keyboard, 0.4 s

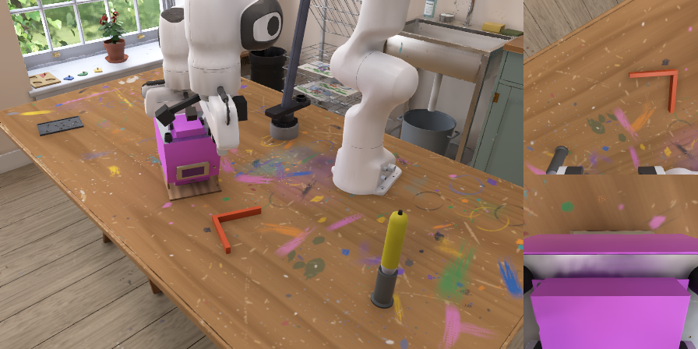R -200 528 1084, 0 100 0, -95 0 -32, 72. L -80 402 744, 0 100 0, -27 0 96, 36. Camera 735, 0 54 84, 100 0 0

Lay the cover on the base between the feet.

R> d1 f2 x10
